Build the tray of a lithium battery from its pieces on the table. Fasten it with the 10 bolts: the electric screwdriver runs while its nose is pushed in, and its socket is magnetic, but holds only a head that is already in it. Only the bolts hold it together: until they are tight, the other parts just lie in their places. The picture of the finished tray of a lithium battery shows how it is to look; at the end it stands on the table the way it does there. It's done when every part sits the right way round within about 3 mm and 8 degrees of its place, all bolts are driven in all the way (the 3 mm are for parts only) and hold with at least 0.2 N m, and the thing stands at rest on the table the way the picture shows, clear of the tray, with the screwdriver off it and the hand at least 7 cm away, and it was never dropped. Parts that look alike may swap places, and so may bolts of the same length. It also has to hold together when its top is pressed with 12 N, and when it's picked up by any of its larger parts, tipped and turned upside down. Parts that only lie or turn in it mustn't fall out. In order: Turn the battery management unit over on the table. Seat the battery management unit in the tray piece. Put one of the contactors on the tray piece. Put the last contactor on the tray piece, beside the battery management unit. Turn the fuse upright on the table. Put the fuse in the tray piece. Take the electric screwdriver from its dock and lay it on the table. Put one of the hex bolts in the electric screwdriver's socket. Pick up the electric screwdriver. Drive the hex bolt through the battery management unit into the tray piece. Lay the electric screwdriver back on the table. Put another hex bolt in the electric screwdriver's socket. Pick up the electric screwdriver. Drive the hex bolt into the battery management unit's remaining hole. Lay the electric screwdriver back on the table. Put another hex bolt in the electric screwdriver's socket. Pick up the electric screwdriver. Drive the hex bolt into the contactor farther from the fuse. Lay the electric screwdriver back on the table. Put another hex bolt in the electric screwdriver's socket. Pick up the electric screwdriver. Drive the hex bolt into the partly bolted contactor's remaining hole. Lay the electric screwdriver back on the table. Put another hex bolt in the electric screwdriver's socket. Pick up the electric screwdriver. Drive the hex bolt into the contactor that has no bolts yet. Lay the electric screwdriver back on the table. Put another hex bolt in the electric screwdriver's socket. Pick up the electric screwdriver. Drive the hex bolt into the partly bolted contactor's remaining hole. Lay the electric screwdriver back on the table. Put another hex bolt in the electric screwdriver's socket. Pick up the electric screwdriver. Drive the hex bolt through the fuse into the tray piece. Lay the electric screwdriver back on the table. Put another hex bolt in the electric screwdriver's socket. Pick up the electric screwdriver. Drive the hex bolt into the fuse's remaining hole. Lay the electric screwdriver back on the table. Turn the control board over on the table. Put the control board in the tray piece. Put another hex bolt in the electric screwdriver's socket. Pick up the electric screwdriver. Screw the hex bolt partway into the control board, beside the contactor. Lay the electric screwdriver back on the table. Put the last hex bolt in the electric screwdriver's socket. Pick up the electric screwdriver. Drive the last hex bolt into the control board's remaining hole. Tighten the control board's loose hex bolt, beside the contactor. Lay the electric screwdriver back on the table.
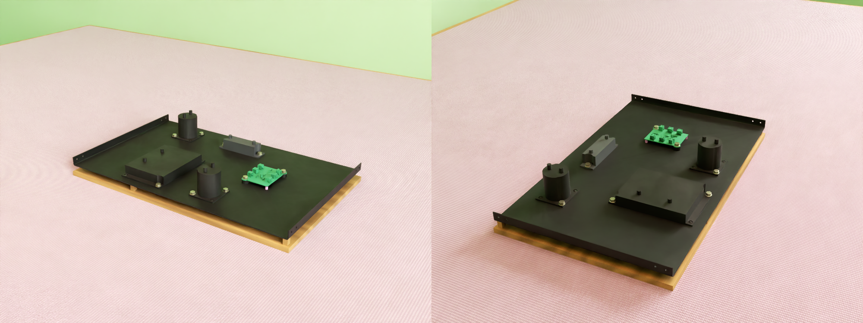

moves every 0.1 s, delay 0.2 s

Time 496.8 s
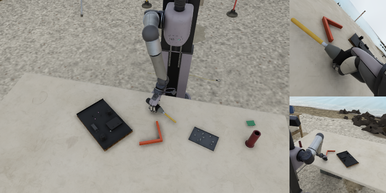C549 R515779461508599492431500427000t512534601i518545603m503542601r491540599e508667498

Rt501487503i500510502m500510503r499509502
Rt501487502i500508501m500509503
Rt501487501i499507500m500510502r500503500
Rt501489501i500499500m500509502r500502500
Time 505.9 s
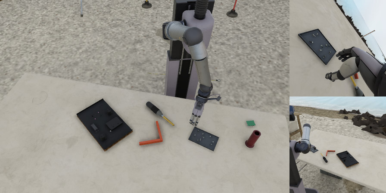C549 R584765429499600500458500409060t513503604i518576606m503575606r489576602e572654464

B530541567
B527537560
B523531551
B518524541
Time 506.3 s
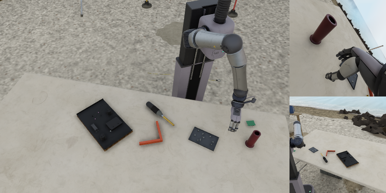C549 R631765422499600500478500402060t513503604i518576606m503575606r489576602e610654454

B513517529
B508510517
hold
hold
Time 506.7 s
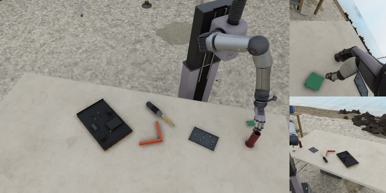C549 R656765423498600500489500401060t513503604i518576606m503575606r489576602e628654452

hold
hold
hold
hold
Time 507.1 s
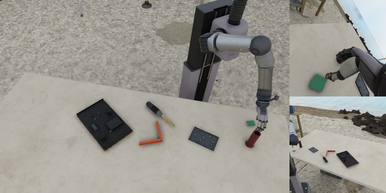C549 R656765423499600500490500401060t513503604i518576606m503575606r489576602e628654452

hold
hold
hold
hold
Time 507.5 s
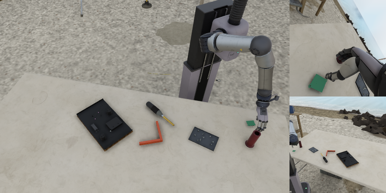C549 R656765423499600500489500401060t513503604i518576606m503575606r489576602e628654452

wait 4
Ri500501500
Rt500497500i499504500m500490497r500494499
Rt500492500i497509499m501470483r500479493
Rt500489500i496511499m502465468r501462475
Rt500490499i496509498m502473465r502465458
hold
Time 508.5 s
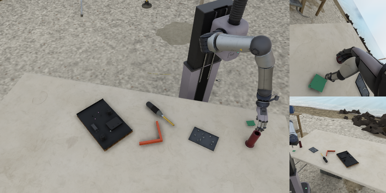C549 R656765423499600500489500401058t512498604i516582605m503555596r489562598e628654452

Rm500497490r501495478
Rm500499495
Rm500500496r501500496
Rm500500496r500500498
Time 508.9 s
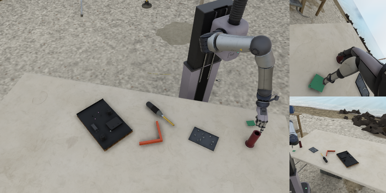C549 R656765423499600500489500401058t512490603i513586605m505536567r491534558e628654452

hold
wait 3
Ri500499500
R499487501500501500500t500507501i500493497
R497469501500502500500t500511497i500489491
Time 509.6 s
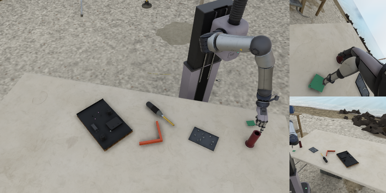C549 R656765423499600500490500401059t512490603i513585605m505536562r491534556e628654452

R493458502500507500500t500513492i500491489
R488460504500514500500t500512488i500491488
R481471505500523500500t501511489i501490493
R476483506500531500500t501512493i501489496
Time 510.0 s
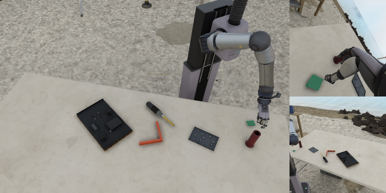C549 R655755423499600500485500401039t513503599i513573597m505536562r491534556e623645455

R472492508500537500500t501511497i501491499
R470497511500541501500t500510499i501488500
R470499515500542501500t501510500i501489501
R471500518500543501500i501495500
